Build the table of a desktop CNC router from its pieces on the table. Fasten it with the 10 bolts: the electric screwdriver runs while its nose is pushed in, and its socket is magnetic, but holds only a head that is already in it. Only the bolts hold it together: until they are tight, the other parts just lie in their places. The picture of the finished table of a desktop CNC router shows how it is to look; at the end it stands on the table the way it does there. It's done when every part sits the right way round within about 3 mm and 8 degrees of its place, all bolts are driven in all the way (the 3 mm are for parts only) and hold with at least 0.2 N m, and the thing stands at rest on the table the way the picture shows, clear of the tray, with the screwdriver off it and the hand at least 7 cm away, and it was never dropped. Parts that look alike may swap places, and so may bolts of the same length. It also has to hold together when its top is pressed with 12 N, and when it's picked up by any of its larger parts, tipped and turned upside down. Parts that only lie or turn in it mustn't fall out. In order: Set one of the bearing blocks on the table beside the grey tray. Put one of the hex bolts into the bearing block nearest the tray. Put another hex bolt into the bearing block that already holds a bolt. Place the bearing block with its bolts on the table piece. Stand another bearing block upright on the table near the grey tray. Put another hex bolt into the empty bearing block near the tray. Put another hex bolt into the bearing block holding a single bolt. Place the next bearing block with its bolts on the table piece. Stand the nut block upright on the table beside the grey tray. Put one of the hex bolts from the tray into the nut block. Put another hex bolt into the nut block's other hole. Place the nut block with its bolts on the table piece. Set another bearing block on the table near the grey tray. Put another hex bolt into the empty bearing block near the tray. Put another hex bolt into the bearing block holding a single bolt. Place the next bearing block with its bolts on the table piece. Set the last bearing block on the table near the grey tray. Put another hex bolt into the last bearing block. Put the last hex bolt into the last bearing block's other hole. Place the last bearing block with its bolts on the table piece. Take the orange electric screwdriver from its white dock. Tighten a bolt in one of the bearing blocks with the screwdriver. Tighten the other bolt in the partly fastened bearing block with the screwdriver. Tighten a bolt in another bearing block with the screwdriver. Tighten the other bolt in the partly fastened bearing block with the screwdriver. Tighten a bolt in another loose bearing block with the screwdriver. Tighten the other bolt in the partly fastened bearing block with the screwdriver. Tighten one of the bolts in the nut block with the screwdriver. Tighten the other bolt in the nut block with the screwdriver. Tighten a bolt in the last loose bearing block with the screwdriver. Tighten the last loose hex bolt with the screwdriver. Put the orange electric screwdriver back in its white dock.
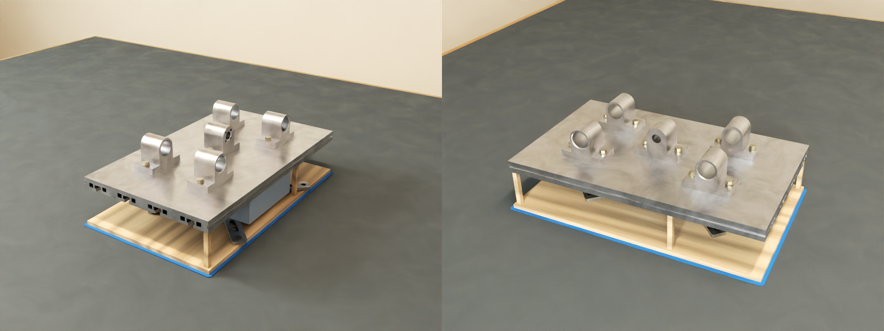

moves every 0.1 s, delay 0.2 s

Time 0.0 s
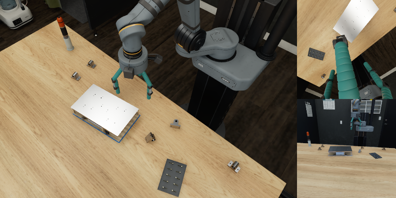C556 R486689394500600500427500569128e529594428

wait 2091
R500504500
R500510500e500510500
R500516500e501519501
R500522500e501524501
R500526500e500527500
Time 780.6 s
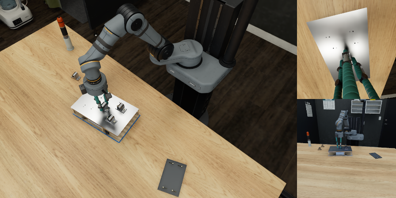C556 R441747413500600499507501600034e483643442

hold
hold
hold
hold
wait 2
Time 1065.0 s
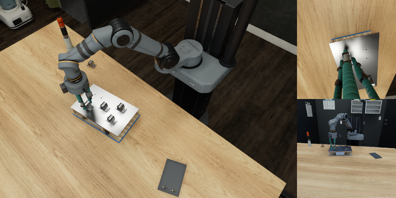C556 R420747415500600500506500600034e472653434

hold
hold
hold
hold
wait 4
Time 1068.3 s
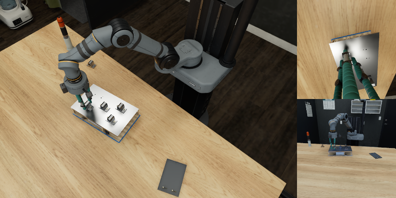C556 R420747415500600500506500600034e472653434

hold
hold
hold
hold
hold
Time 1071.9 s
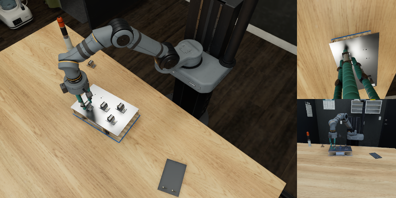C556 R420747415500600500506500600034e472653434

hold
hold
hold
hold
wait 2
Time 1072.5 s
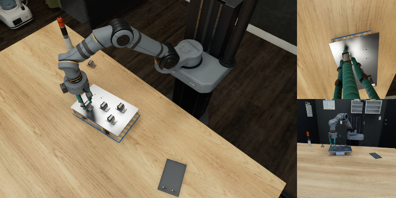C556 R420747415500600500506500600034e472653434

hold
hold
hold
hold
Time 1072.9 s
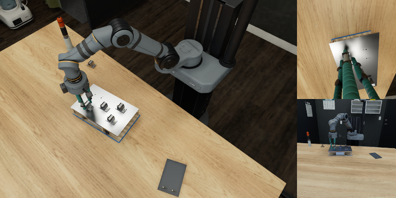C556 R420747415500600500506500600034e472653434

hold
hold
hold
hold
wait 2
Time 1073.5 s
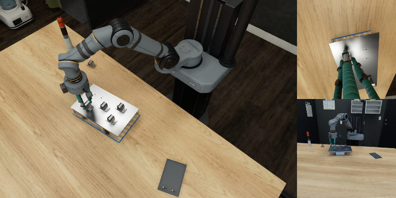C556 R420747415500600500506500600034e472653434

hold
hold
hold
hold
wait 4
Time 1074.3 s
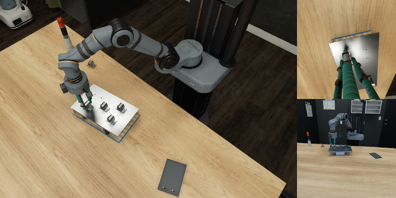C556 R420747415500600500506500600034e472653434

R500500500500500500515
R500500500500500500505
hold
hold
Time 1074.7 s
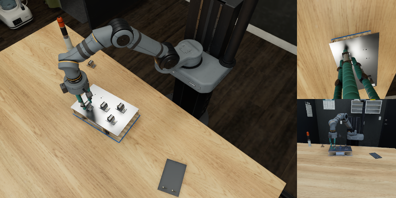C556 R420747415500600500506500600040e472653434

R500500500500500500507
hold
hold
hold
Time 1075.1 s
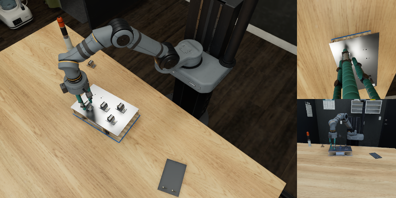C556 R420747415500600500506500600041e472653434

hold
R500498500
R500495500
R499488500
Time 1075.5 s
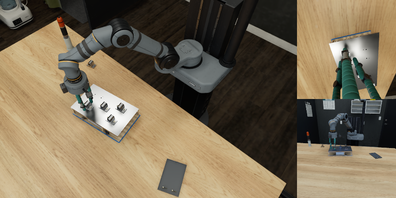C556 R420747415500600500506500600046e472653434

R500480501
R500468504
R500457506
R500451508500499500500
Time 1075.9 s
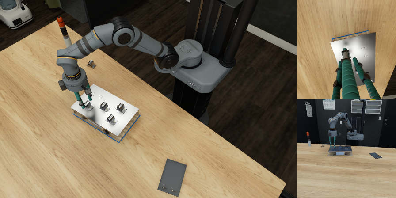C556 R420738416500600500506500600046e474650435

R501450510500499499505
R502451515500499499500
R503455521
R505462531500499499497
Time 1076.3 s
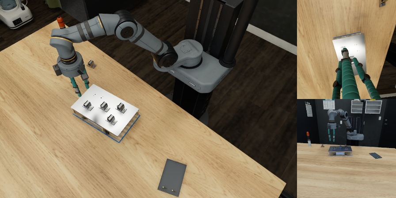C556 R420716420499600499504501600051e476647440

R506471541500498499500
R505481546
R506490548501499499500
R507497549501499499500
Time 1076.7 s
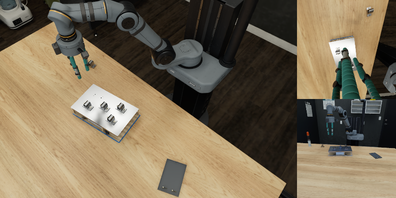C556 R422702436499600499502501600048e479642450

R508501550501499499500
R507506551501499499500
R505513549500498500500
R504522544
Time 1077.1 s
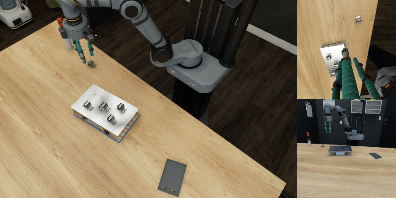C556 R426702458500600500500500600048e484638461

R504530538501499500500
R504538529501499500500
R503544522501499500500
R503548515501499500500
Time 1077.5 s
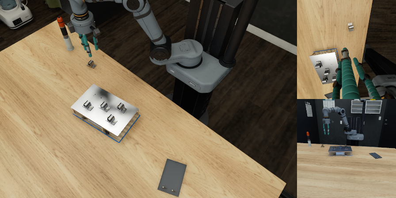C556 R428715475500600499498501600048e487637469

R503550509500499500500
R502549506500499500500
R501547506
R501537505
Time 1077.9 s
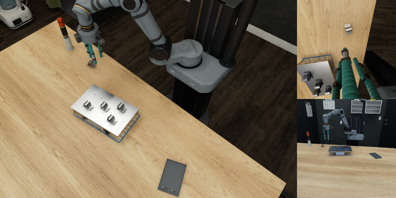C556 R429737480501600499497501600048e482639471

R501525503
R500514501
R499507501
R500503500
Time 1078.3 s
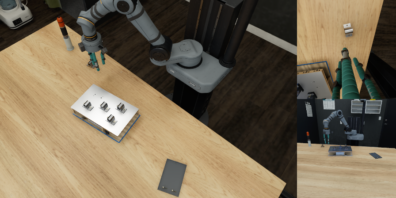C556 R429749482500600500496500600048e477643472

R500501500
hold
hold
hold
hold
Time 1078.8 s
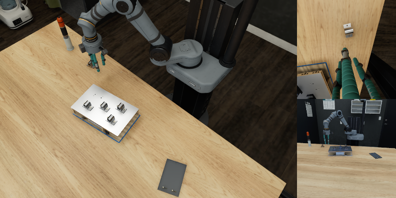C556 R429750482500600500496500600048e477643472

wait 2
R500500500500499500500
B500496500
B500483500
B500467500
B500455500
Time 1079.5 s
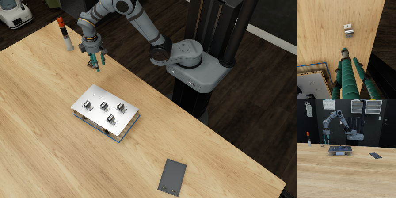C556 R428750483500600500495500600048e475643474

B500452500
B500458501
B499471501
B499488500
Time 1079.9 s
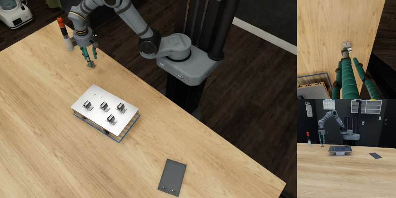C556 R414750496500600500496500600048e464643484

hold
hold
hold
hold
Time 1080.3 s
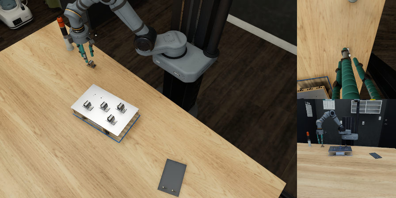C556 R411750499500600500495500600048e458643489

hold
hold
hold
hold
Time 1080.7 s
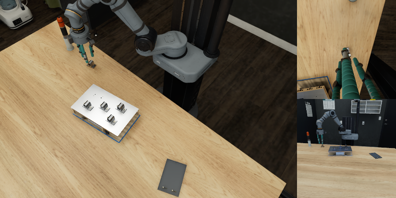C556 R411750499500600500495500600048e459643489

hold
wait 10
R499504500
R499508500
R499510500500501500500
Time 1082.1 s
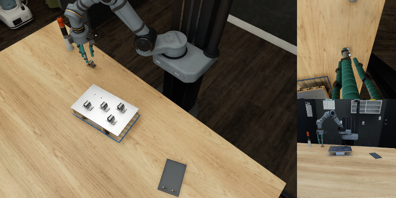C556 R411750499500600500495500600048e458643489

R500509501
R500506501
hold
hold
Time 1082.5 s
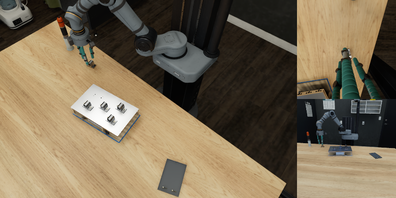C556 R411754499500600500496500600048e456645490

hold
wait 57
R500503500
R500508501
R501512501
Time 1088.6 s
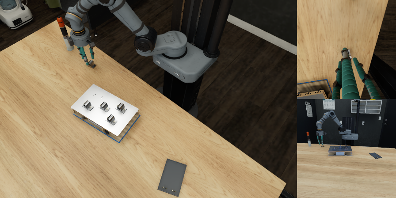C556 R411755499500600500496500600048e456645490

R501515501
R501514500500501500500
R500511500
R499507500
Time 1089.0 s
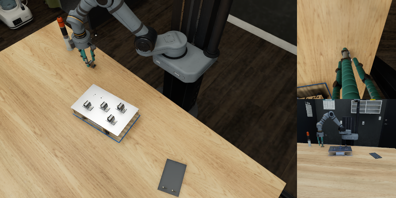C556 R411760500500600500497500600048e454646490

R500503500
hold
hold
R500500500500500500475
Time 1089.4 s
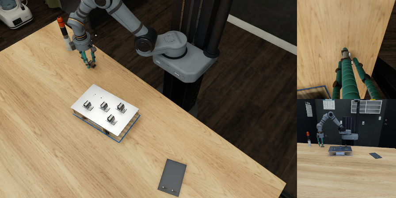C556 R411763500500600500497500600048e452648491

hold
hold
hold
hold
hold
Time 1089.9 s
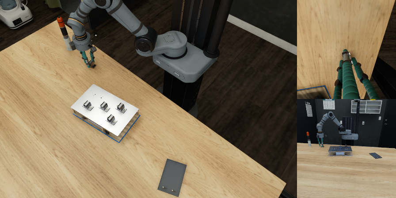C556 R411763500500600500497500600035e452648491

hold
hold
hold
hold
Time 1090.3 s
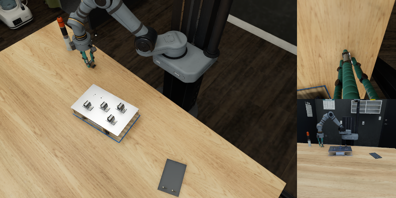C556 R411763500500600500497500600034e452648491

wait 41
R500498501
R501493500
R501486500500499501500
R502477498500498503500
R503466495501495505500
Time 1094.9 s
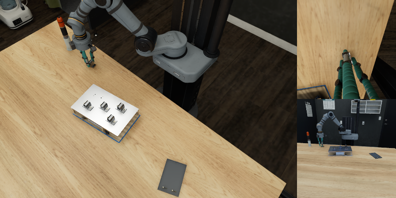C556 R411762500500600500497500600034e453647491

R506459490502492508500
R510458482503488508500
R513463474503485507500
R518474465502481504500
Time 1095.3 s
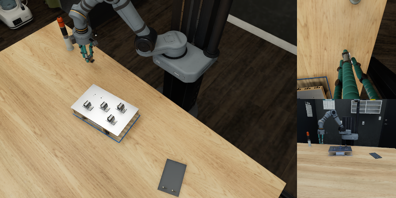C556 R413746497489599502488497599034e470636485

R522484459502478502500
R523489456502476500500
R523491455502474500500
R522493456502473500500
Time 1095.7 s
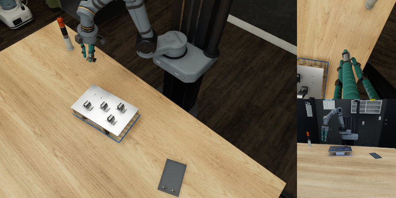C556 R421735481482598501459491591034e486632476

R523495456502472500500
R524496456502471499500
R524497456502470499500
R523498455502469500500
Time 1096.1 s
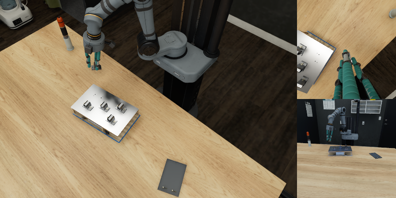C556 R431732461482598498426488566034e496631471

R522498455502469500500
R522497455502469499500
R522498456502468499500
R522499455502468500500
